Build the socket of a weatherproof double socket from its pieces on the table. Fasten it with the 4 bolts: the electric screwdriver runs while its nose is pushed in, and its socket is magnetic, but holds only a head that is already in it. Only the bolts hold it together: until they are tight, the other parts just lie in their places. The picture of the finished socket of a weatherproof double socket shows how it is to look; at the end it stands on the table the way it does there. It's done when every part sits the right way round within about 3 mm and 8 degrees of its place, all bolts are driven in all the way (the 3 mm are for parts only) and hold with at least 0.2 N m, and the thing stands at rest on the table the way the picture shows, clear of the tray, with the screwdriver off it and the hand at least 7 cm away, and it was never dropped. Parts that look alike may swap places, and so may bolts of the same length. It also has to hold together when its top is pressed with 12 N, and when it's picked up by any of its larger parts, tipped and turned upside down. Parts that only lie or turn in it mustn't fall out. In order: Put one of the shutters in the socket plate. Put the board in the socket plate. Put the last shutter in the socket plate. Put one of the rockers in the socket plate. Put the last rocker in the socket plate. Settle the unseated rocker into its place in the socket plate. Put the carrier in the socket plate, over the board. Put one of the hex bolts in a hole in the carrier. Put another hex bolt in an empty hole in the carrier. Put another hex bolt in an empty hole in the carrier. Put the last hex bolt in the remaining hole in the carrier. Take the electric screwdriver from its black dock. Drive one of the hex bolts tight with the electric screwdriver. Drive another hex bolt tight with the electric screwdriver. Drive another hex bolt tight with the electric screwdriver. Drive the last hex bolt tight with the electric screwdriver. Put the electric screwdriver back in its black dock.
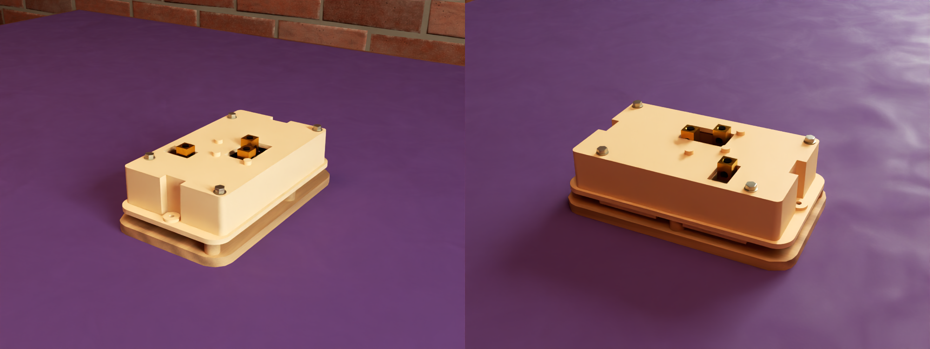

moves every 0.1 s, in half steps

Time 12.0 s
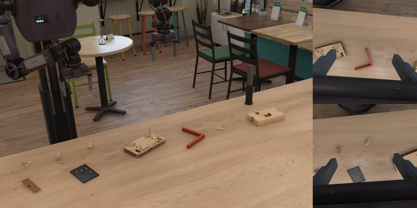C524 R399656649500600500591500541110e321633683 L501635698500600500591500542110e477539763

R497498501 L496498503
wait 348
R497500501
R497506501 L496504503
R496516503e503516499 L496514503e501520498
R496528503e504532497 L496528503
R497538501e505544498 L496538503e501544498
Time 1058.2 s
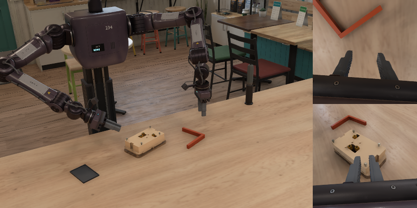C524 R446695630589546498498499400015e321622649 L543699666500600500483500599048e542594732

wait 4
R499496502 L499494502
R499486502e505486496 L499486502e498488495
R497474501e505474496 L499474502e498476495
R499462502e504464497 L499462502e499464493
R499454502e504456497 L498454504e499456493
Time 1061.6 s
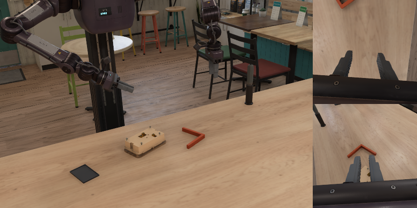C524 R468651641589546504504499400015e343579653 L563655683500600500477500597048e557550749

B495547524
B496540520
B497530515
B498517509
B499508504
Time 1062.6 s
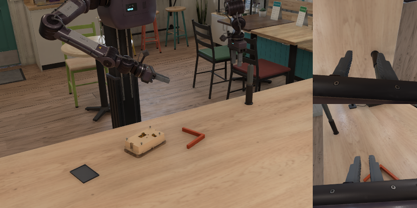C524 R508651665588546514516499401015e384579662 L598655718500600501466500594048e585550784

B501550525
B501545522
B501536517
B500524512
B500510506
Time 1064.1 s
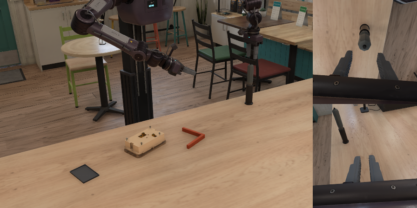C524 R536651683586546521524499403015e411579670 L621655743500600500459500591048e602550806

hold
hold
hold
hold
hold
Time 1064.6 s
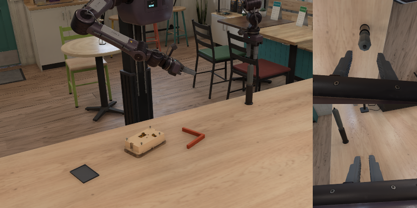C524 R536651683586546521524499403015e411579670 L621655743500600500459500591048e602550806

L498506499
L497512496
L497514496
L498512499
hold
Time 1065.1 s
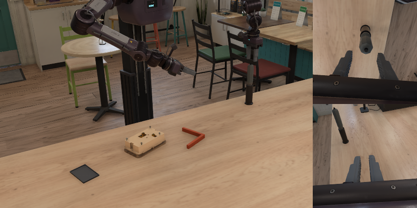C524 R536651683586546521524499403015e411579670 L621659742500600500459500591048e602551804

L497500501498502499500
hold
L498498504500500500500
L499498502
hold
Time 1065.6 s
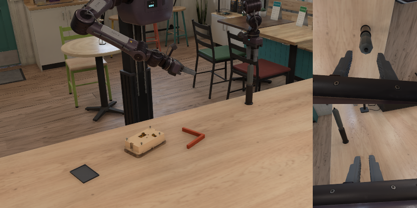C524 R536651683586546521524499403015e411579670 L621659742500600500459500591048e602551805

hold
hold
hold
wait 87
L496500503500494500500
L496502503500488500500
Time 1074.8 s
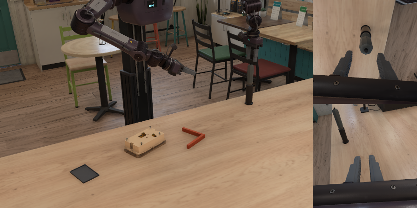C524 R536651683586546521524499403015e411579670 L621659742500600500456500590048e602551804

L498504504500486500500
L498504504500484500500
L498506504500482500500
L499506502501482498500
L497504501501482498500
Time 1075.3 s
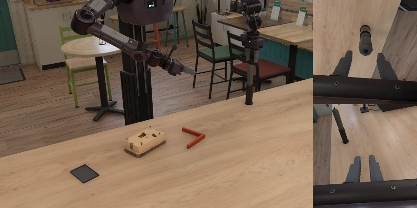C524 R536651683586546521524499403015e411579670 L621661742500600500442500582048e603553804

L495504502498482499500
L496504503498482499500
L498506504500482500500
L498508504500482500500
L497512501500482500500
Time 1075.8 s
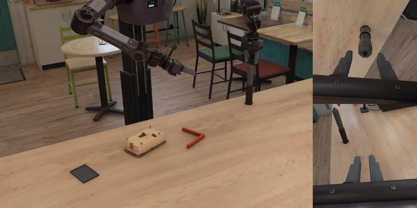C524 R536651683586546521524499403015e411579670 L620663743500600500429500570048e603555805

L497524501500486500500
L497538501500492500500
L498548504
L499552502
L498552504
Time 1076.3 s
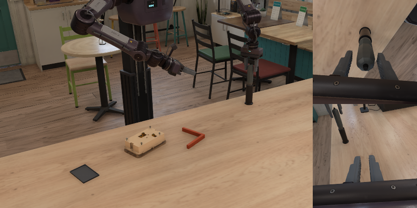C524 R536651683586546521524499403015e411579670 L620675743500600501425500566048e603561801

L498548504
L497536501
L497524501
L497512501
hold
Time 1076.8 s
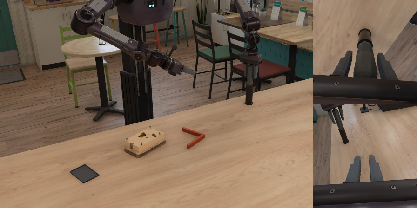C524 R536651683586546521524499403015e411579670 L620683743500600500425500567048e602566798

hold
L499498502498500499460
L499498502500500500460
L499498502500500500460
L497498501
L496498503500500500460
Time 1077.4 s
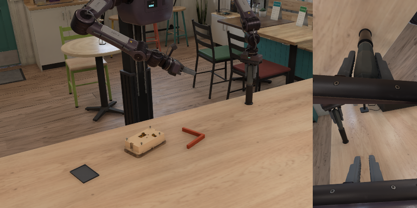C524 R536651683586546521524499403015e411579670 L620683743500600500425500567031e602566798

L499498502500500500469
hold
hold
hold
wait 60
L499496502
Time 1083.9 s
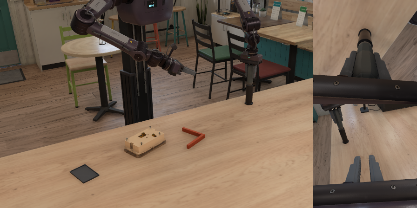C524 R536651683586546521524499403015e411579670 L620683743500600500425500567031e602566798

R499506506500504500500 L499484502
R499514511499508502500 L499468502
R500524518498514504500 L498442499
R499534522498520504500 L497422501
R499544527499526502500 L497414501e502458517
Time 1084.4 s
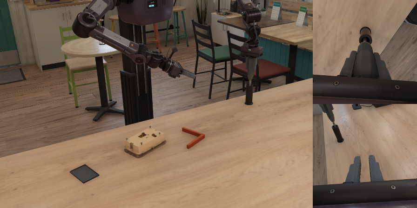C524 R537658686587548509511499401015e412582671 L620670743500600500425500567031e603560802

R500552530499530502500 L496414503
R501554532497532501500 L495416502
R501556532496534498500 L493418501500498500500
R501556532498534495500 L467446489500492500500
R502554535499534493500 L436482475500486500500
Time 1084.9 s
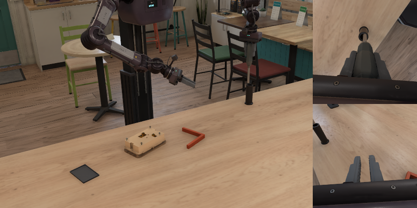C524 R538673695587547482481498402015e419599677 L616652741500600500423500563031e603551808

R501552532498532492500 L416508466500484500500
R499550531496530491500 L411516464500482500500e499508459
R498546529497528489500 L411518466500482500500
R499538527498524487500 L415518468499484502500
R499530522497520489500 L426516474499486502500
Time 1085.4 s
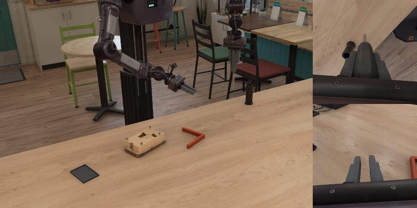C524 R538686703583538459456499410015e429618693 L593657732500600500413500550031e602554798

R500524518498516492500 L439510479498488499500
R500518513498510495500 L454506484500490500500
R498512508498506495500 L470504488500494500500
R497506505499504497500 L483500493
hold
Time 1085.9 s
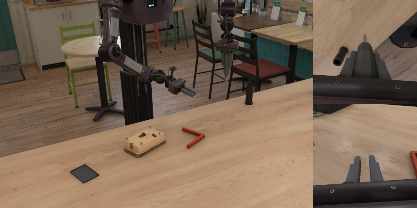C524 R538690705581534452449500414015e433625702 L584659728500600500410500544031e601557792

hold
hold
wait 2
B500497499
B499487494
B498473487
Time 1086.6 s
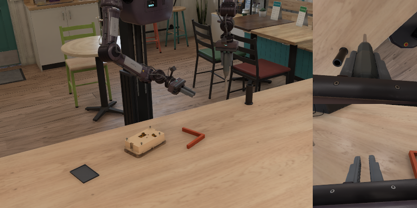C524 R537690704581534452449500414015e430625701 L583659727500600499411500545031e600557790

B498461481
B497452476
B496447474
B496448475
B497454478
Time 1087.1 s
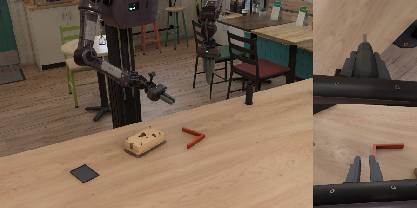C524 R506690683576534445441500419015e402625690 L554659701501600500415500553031e578557764

B498464483
B498478489
B499491495
B501491495
B502480490
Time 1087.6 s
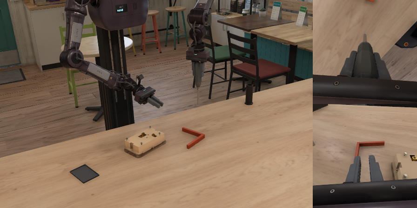C524 R493690676574534442438500421015e388625686 L542659692500600500417500556031e567557753

B502465483
L479492489501500498500 B503454478
B504448475
B503447474
B503451476
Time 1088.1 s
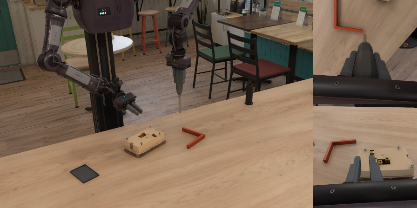C524 R464690656569534436432501427015e361624677 L513659669501600500422500563031e545557728

B503460481
B502473487
B500487493
hold
hold
